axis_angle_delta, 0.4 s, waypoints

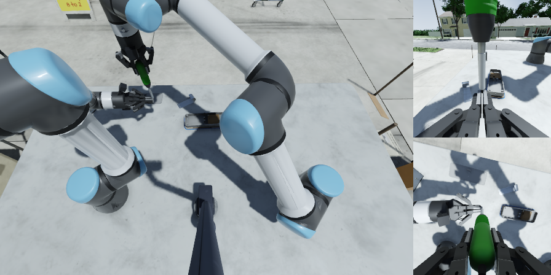R 469 239 342, -1 0 -100, 20 -98 0, 31. L 464 263 162, 19 -95 -24, -98 -19 0, 2. Camera -96 -1 845, 46 -1 -89, -2 -100 0

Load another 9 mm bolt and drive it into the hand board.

right position: 0.0 0.0 0.0; rotation: 0.00 0.00 1.00 21.0; gripper: 2.1
left position: 0.0 0.0 0.1; rotation: -0.98 -0.20 0.00 0.1; gripper: 0.0
